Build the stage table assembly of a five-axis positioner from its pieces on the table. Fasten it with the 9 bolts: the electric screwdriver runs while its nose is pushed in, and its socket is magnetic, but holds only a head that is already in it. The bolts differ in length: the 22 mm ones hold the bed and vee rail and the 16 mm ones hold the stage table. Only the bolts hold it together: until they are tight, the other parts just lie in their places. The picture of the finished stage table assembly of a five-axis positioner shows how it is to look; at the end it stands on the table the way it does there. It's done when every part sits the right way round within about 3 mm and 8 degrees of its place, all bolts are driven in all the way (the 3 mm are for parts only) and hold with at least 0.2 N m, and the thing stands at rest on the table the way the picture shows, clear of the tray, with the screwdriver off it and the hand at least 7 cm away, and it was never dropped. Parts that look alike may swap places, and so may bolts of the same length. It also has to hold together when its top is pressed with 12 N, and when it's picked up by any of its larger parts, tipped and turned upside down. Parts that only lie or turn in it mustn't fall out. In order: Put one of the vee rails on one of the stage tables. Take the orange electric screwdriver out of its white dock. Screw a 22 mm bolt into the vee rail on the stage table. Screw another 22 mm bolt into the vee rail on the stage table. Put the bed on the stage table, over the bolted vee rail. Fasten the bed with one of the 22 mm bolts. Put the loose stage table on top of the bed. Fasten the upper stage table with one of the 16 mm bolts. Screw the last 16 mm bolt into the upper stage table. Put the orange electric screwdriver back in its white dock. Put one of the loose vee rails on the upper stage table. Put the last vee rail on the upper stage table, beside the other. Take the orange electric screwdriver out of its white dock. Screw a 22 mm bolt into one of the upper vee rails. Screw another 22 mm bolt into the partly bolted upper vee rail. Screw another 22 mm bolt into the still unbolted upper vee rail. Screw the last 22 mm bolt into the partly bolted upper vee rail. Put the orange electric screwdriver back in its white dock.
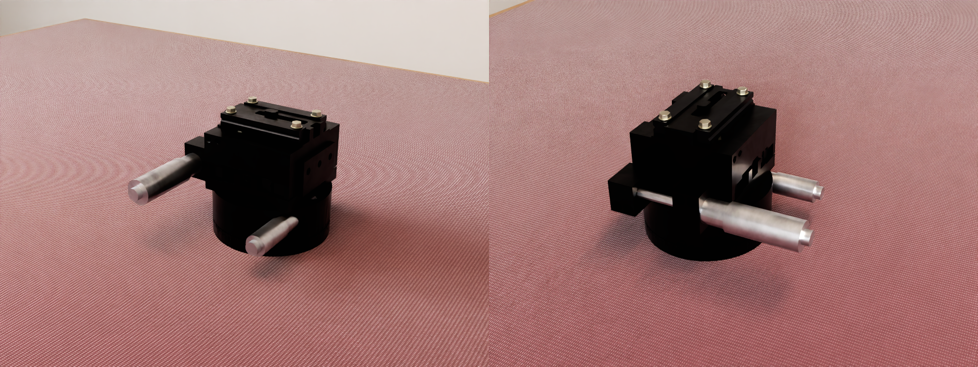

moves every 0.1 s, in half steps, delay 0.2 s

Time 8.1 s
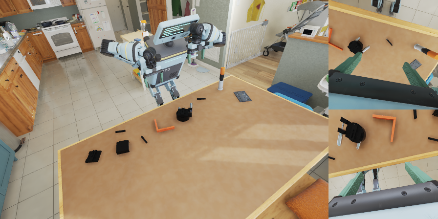C539 R468647500501600499413500451110e396584527 L546625535502600500586499550110e599606580

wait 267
R496500498500502500500
R492498495499504498500
R487496491499504498500
R482496490499506498500
R476494489500510496500e478506514
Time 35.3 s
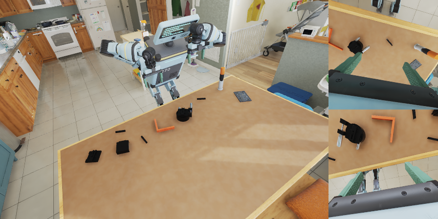C539 R467647499501600499412501452110e395584527 L546625535502600500586499550110e599606580

R471494488500512496500
R467494486498512494500
R465496482498514494500e466518517
R460498483500516493500
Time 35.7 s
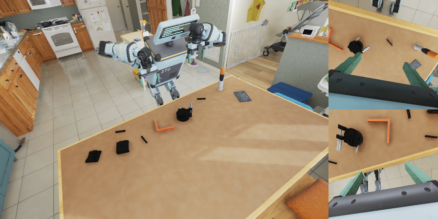C539 R461645496504600498409503459110e390586530 L546625536502600500586499550110e599606580

R459498484500516493500e463524519
R459500484501516490500
R458504487502516489500e461534518
R458510487503516491500
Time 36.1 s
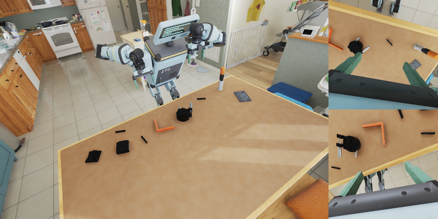C539 R453645493510599497405509470110e382592533 L546625535502600500586499550110e599606580

R462514489503516491500e466544514
R465518489504516488500
R470522491506512487500
R477526491509510487500
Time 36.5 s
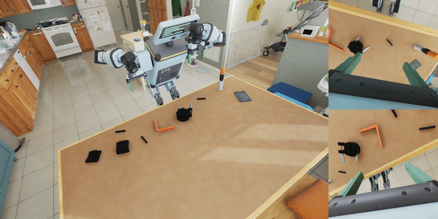C539 R444647490519598498403518483110e374601537 L546626535502600500586499550110e599607580

R486530493509508487500
R494532494509506487500e486558493
R504534495510504489500e493562485
R514534496510502489500e500562478
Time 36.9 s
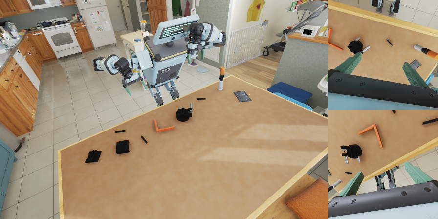C539 R440653488530596502405530491110e368615537 L546625535502600500586499550110e599607580

R522534498510498489500e506562472
R531530497509494492500
R539530498508492495500
R547526499507492496500e526548459
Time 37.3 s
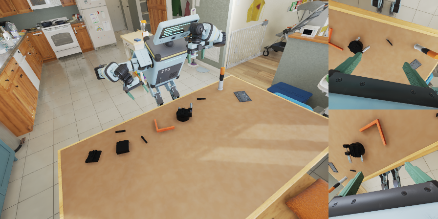C539 R443660487538592509408538493110e367628533 L546625535502600500586499550110e599606580

R552520500505490497500e532534458
R555516500502486499500e537526457
R557514504501484502500e542522454
R559508503499484503500e546514454
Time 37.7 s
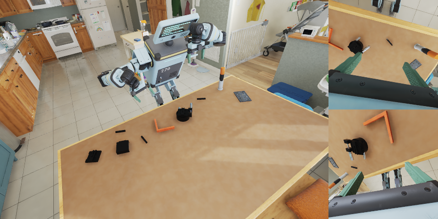C539 R454666487539591516410541488110e373639524 L546625535502600500586499550110e599606580

R557502504499486506500e547506455
R555500508497486507500e548496457
R554498506494484509500e549490459
R548494505492484510500e550484463
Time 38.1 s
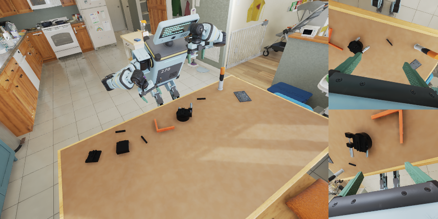C539 R467667488534592520410538478110e384642513 L546625535502600500586499550110e599606580

R545492504490486511500e549476469
R541492505491488513500e546472472
R537492505490488514500e543472475
R533490503489490512500e541470478
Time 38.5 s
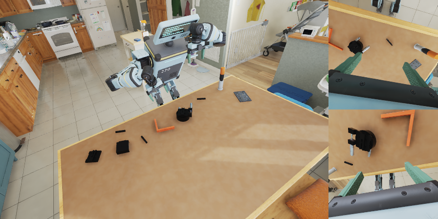C539 R477666489524595518411529465110e395639505 L546625535502600500586499550110e599606580

R527486502489492512500e537470483
R524486501489492512500e535466487
R520490501489494512500
R516490499489494509500e526470493
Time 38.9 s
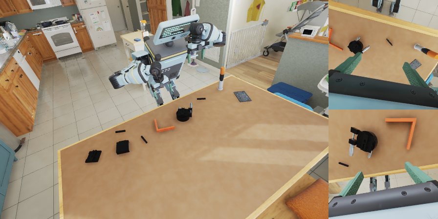C539 R484663490513599511411517457110e404632500 L546625536502600500586499550110e599606580

R512492500491494508500 Le498508497
R511490498491496508500e519474497
R509494499493498507500
R508488497493498504500e510476501
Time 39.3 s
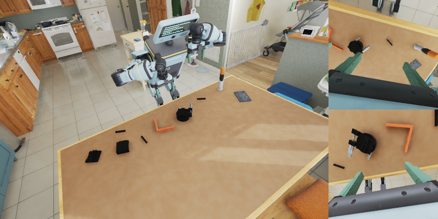C539 R487662490505600504413506452110e410626498 L546626535502600500586499550110e599606580

R503498501496498505500
R502496499
R502496499498500501500
R500500500
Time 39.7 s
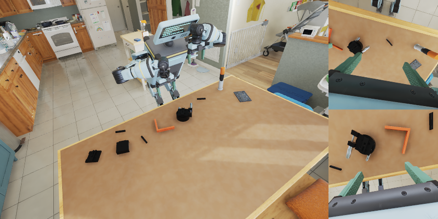C539 R489660489501600500413501450110e414622498 L546625535502600500586499550110e599607580

hold
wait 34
L503500501
R502504506500486500500 L517506508e516496518
R503508512500470500500 L536514519e534490538
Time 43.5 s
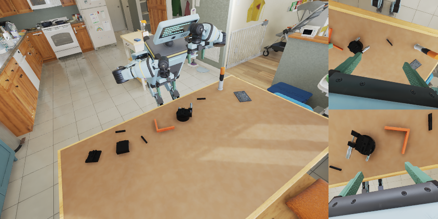C539 R489660489501600499413500451110e414622498 L546625535502600500586499550110e599606580

R506514520500454500500 L556524531e548486560
R509522525500442500500e502506499 L569536537e557484577
R511530531500436500500 L577546538e558490586
R511530531500434500500 L577550538e554508580
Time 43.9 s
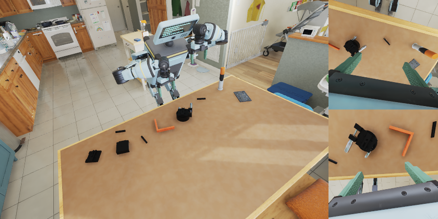C539 R489662492501600499425500433110e414623497 L554628539502600500586499550110e606605588

R508536531500434500500 L577554538
R510536530502434499494 L577554538
R511538531502434499500 L576554537
R509538532500434500489e509514496 L574554538
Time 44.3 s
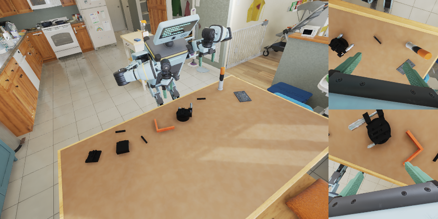C539 R491669498501600499467500406110e415626497 L571640548501600499586499550110e618607605

R509536532500436500500 L570550536e529534567
R510536530500434500500 L566546532
R510536530500434500500 L552540526
R509538532500434500500 L536532519
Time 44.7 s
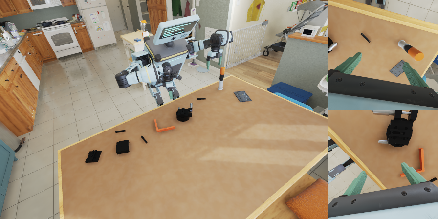C539 R493677505501600500517500402093e417630496 L587651556501600499586499550110e626617620

R511536531500434500500 L519516511
R508536531500434500500
R507536529500434500500e515514497
R507534526500436500500
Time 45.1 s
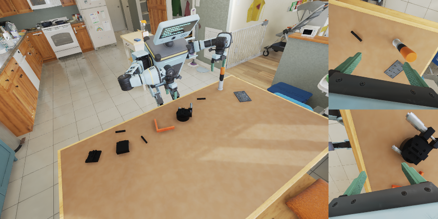C539 R496685512501600501564500423093e421635495 L596658561501600500586499550110e629621628

R507532526500436500500
R505528523500440500500
R503518512500452500500
R502508506500464500500
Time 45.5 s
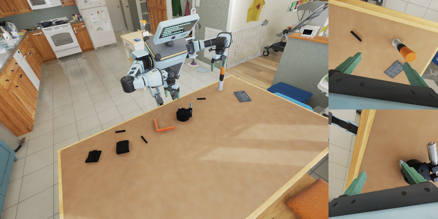C539 R497693518500600501593500464093e424638494 L596658561502600500586499550110e629621628

R502504503500480500500
hold
R500500500
hold
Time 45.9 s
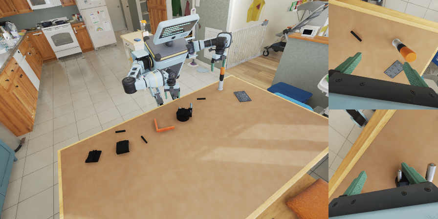C539 R498696520500600501600500491093e426640494 L596658561502600500586499550110e629621628

hold
B500501500
B501505500
B502510500
B504514500
B505518500
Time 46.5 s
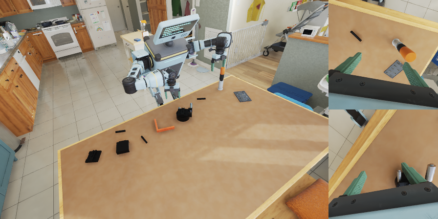C539 R498696521500600501600500491093e427640494 L596658561502600500586499550110e630621628

B505522500
B506526500
B507529500
B508532499
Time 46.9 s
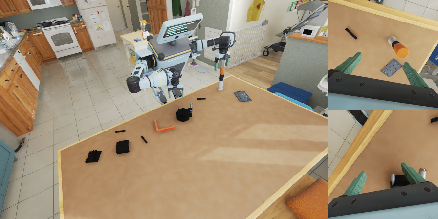C539 R506696523500600501600500491093e434640496 L604658563502600500586499550110e637621631

B508534499
B508535500
B508536500
B509536500
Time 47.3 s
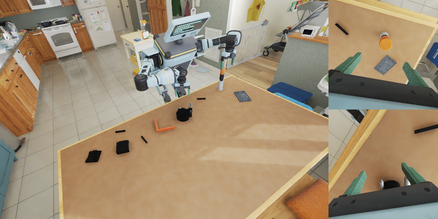C539 R520696527500600501600500491093e448640500 L618658567502600500587499550110e651621634

B509537500
B508536500
L500500500 B508534500
B508532500
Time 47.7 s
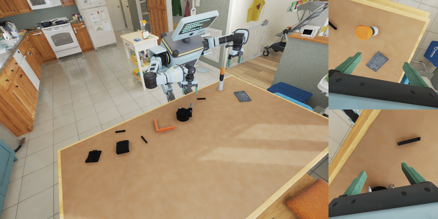C539 R536696531500600501600500491093e464640505 L634658571502600500586499550110e667621639

B507529499
B506526499
B505523500
B505519500
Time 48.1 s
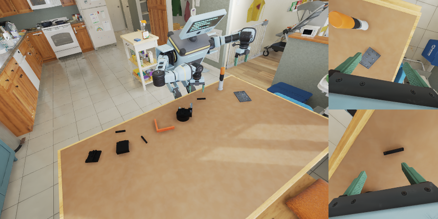C539 R550696536500600501600500491093e478640509 L648658575502600500587499550110e682621643

B504514500
B502510500
B501505500
hold
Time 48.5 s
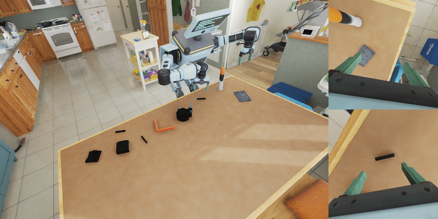C539 R559696538500600500600500490093e486640512 L657658578501600500587499550110e690621645

hold
hold
hold
hold
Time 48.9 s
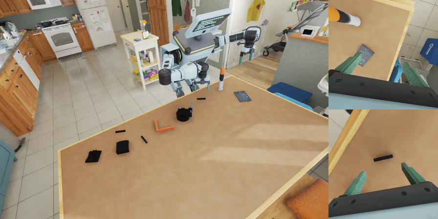C539 R560696538500600501600500490093e488640512 L658658578502600500587499550110e691621646

hold
hold
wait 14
R500504500
R499520498
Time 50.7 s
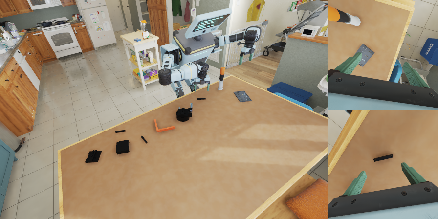C539 R560696539500600501600500490093e488640512 L658658578502600500587499550110e691621646

R496536498
R496548498
R497554499
R497548499
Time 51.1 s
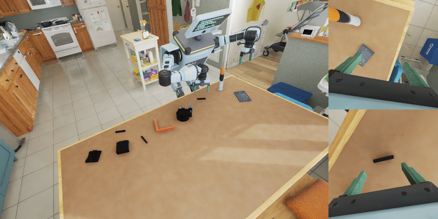C539 R560701538500600501600500491093e487642512 L658658578502600500587499550110e691621646

R497534499
R498518501
hold
R500500500
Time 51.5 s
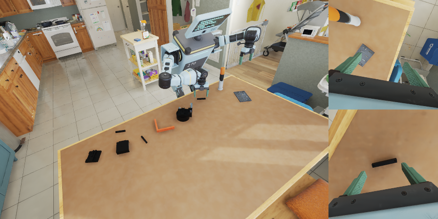C539 R559710538500600501600500491093e487648513 L658658578502600500587499550110e691621646

hold
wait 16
R504512502
R509526503
R507534503
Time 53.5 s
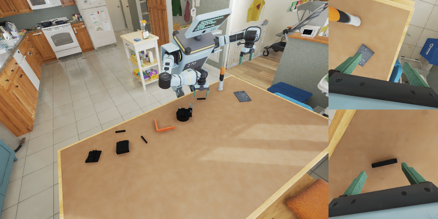C539 R559711538500600500600500490093e486648513 L658658578502600500587499550110e691621646

R502532499
R501522497
R500508500
hold
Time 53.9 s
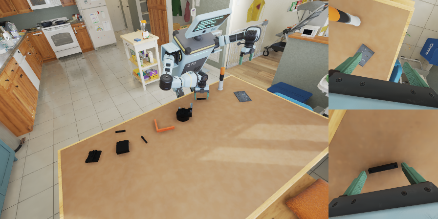C539 R560718538500600501600500490093e488652513 L658658578502600500587499550110e691621646

R500500500500500500460
R500500500500500500460
R500500500500500500460
R500500500500500500460
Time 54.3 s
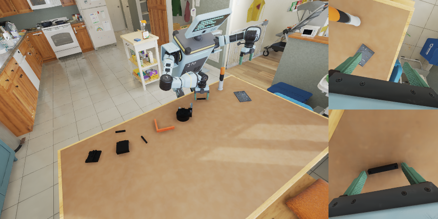C539 R560718538500600501600500490085e488653514 L658658578502600500587499550110e691621646

R500500500500500500490
R500492500500500500490
R500480500500500500490e501482497
R502474499
R502476499
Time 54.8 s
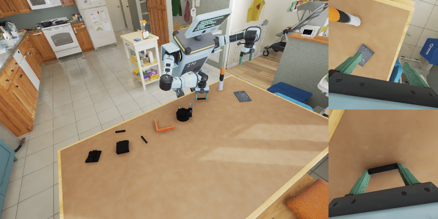C539 R560718538500600501600500491074e488652514 L658658578502600500587499550110e691621646

R500484500
hold
hold
hold
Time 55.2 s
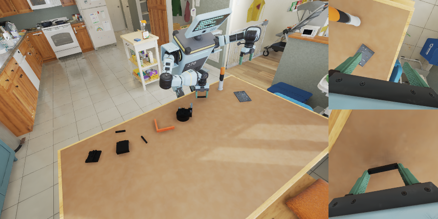C539 R560713538500600501600500491074e488649513 L658658578502600500587499550110e691621646

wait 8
R494486494500508500500
R486464485500524500500
R471450469500540500500
R451448450500552500500
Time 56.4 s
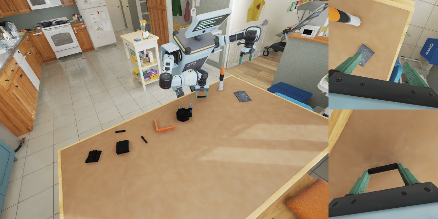C539 R560712538500600501599500488074e487648513 L658658578502600500587499550110e691621646

R436454437500560500500
R431462430500560500500
R427468428500560500500
R426474429500560500500e426480533
